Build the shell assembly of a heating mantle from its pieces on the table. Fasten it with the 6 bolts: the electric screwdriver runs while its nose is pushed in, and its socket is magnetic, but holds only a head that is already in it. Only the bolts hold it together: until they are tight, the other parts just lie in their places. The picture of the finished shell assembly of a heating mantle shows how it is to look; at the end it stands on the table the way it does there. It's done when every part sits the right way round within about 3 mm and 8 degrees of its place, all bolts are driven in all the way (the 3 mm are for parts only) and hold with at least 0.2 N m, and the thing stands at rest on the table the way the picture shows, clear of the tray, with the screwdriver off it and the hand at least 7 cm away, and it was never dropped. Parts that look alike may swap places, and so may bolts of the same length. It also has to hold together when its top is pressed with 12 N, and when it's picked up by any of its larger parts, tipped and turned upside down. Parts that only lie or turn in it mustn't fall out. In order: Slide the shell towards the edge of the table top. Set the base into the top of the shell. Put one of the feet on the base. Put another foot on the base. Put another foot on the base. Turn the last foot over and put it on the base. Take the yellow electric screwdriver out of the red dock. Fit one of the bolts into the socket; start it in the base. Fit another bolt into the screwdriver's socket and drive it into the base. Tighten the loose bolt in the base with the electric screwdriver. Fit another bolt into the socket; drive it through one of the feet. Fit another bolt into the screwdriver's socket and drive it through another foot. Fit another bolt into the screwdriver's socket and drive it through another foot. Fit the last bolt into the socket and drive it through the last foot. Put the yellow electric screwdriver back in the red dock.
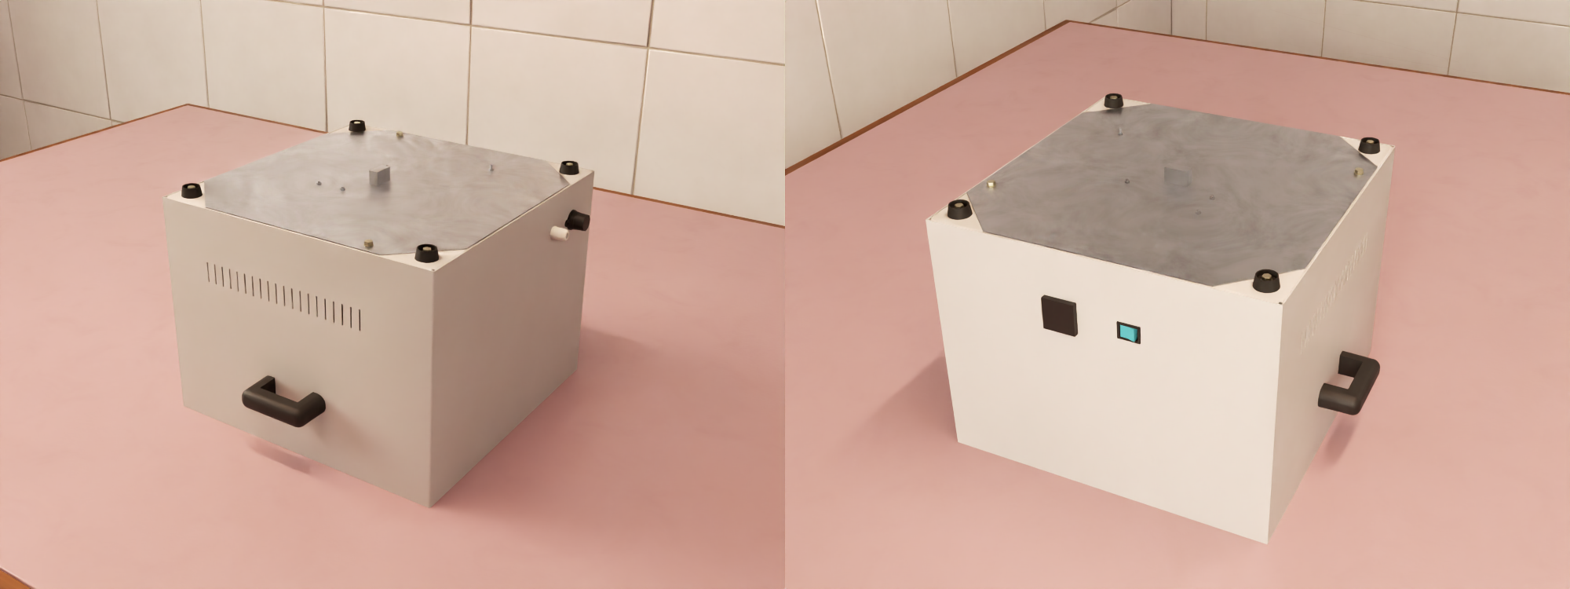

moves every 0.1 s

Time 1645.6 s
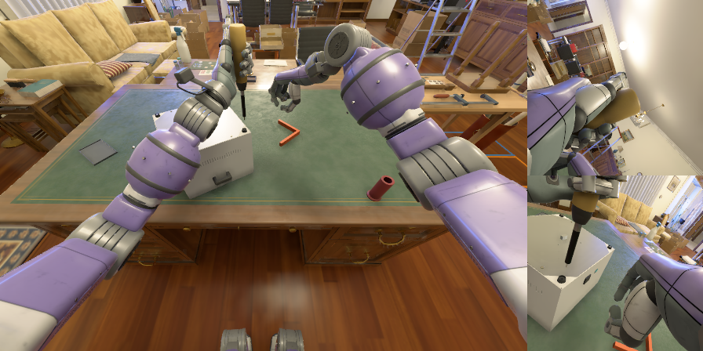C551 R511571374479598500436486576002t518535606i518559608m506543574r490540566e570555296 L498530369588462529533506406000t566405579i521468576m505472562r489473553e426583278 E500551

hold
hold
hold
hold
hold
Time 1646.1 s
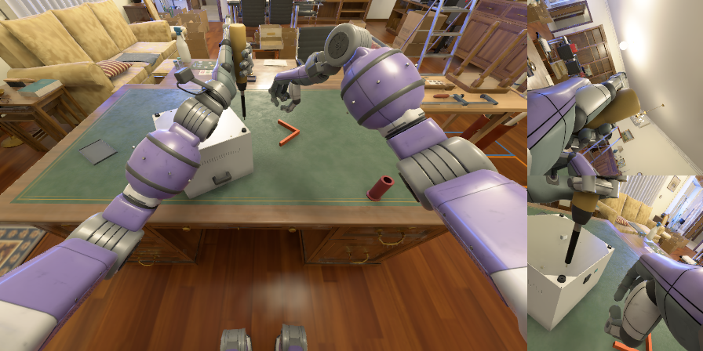C551 R511571373479598500436486576002t518535606i518559608m506543574r490540566e570555296 L498530369588462529533506406000t566405579i521468576m505472562r489473553e426583278 E500551

hold
hold
hold
hold
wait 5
E506487
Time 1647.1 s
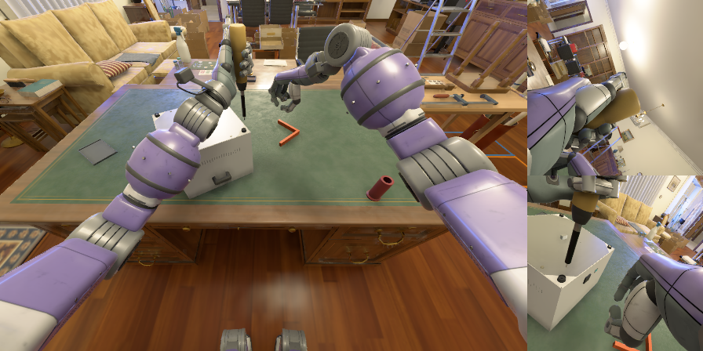C551 R511571373479598500436486576002t518535606i518559608m506543574r490540566e570555296 L498530369588462529533506406000t566405579i521468576m505472562r489473553e426583278 E500551

E516464
E526443
E528439
E521455
hold
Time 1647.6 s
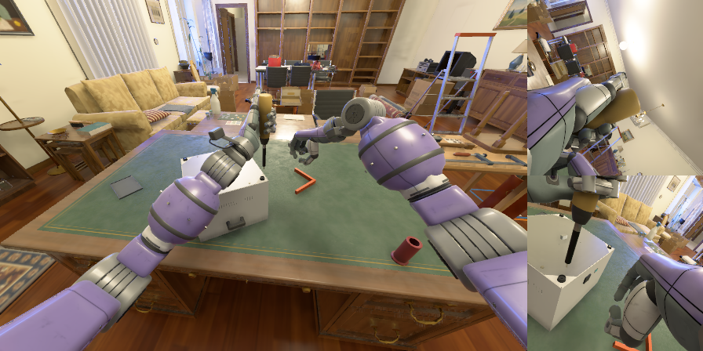C537 R527576368479598503445486582002t518535606i518559608m506543574r490540566e577560284 L513534365591462519522506403000t566405579i521468576m505472562r489473553e432587283 E507537

hold
hold
hold
hold
hold
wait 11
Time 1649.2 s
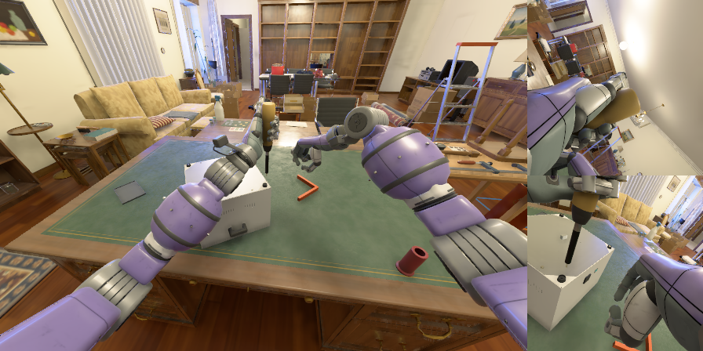C536 R528576368479598503446486583002t518535606i518559608m506543574r490540566e577560284 L514535365591462518521506403000t566405579i521468576m505472562r489473553e432588284 E507536

hold
hold
hold
hold
hold
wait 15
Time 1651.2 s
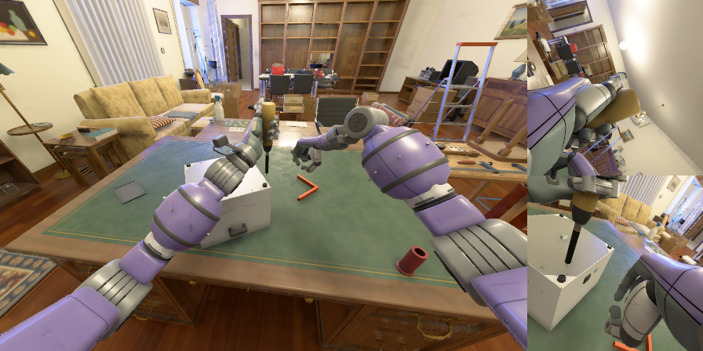C536 R528576368479598503446486583002t518535606i518559608m506543574r490540566e577560284 L514535365591462518521506403000t566405579i521468576m505472562r489473553e432588284 E507536

hold
hold
hold
hold
hold
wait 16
